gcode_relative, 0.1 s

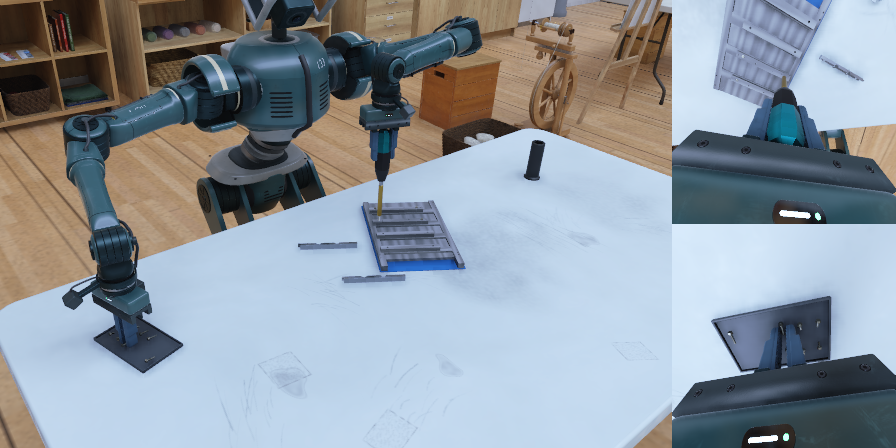R 397 -601 775, 0 0 -100, -96 -29 0, 9. L 349 80 968, 1 0 -100, -35 -94 0, 33. Base. Camera 1356 -873 1575, -67 54 -50, 62 79 3

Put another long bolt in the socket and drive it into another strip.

T1 G91 G1 X0.0 Y0.0 Z0.0 A0.0 B0.0 C0.0 S9.3
T2 G91 G1 X0.0 Y0.0 Z0.0 A0.0 B0.0 C0.0 S0.3
